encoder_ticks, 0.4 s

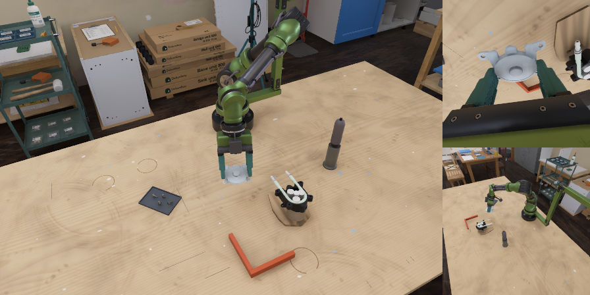R joints -40 44 -86 120 47 65 -73, 368 -171 124, 29 -10 -95, 37 93 1, 66. Camera 960 -464 783, -70 30 -65, 42 90 -4
1591,2544,1064,3413,2588,2793,1212,66

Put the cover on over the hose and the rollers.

1523,2574,1100,3311,2590,2817,1257,57
